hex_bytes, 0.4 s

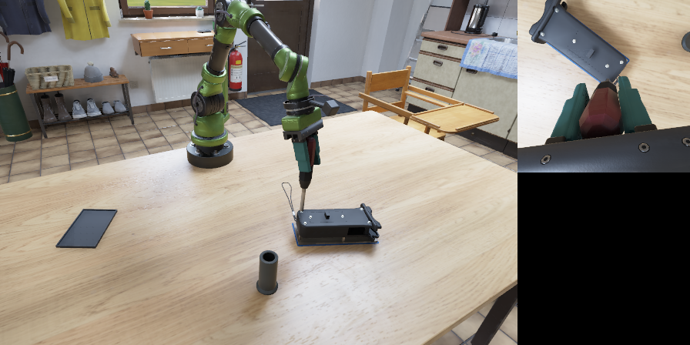R 131 376 672, 24 95 -19, -63 0 -78, 34. Camera 584, 2 52 86, 100 -3 0

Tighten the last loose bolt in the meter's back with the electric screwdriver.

8AF8A77587EB7F1826FEF
